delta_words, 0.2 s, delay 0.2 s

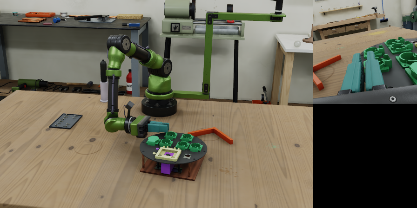R 37 616 1348, 95 -6 -32, -32 -2 -95, 10. Camera 1466, 0 36 93, 100 -1 0

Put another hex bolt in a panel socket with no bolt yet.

R left 9 up 15 away 3 tipaway 0
